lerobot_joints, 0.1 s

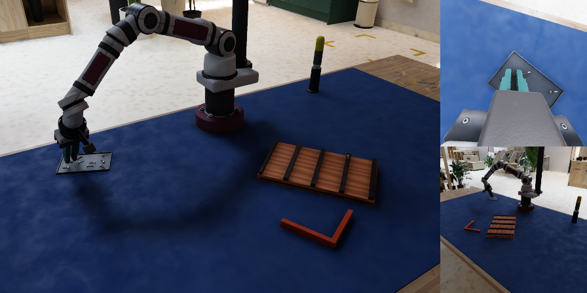R joints 77 62 72 -53 63 99, 1 -511 22, -47 -9 -88, -18 98 0, 10. Camera 1036 -634 653, -72 44 -53, 52 85 1
{"j1.pos": 76.9, "j2.pos": 61.6, "j3.pos": 71.9, "j4.pos": -53.2, "j5.pos": 63.0, "j6.pos": 99.0, "grip.pos": 13}

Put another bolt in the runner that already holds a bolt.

{"j1.pos": 76.9, "j2.pos": 61.9, "j3.pos": 71.9, "j4.pos": -53.2, "j5.pos": 62.4, "j6.pos": 99.5, "grip.pos": 13}
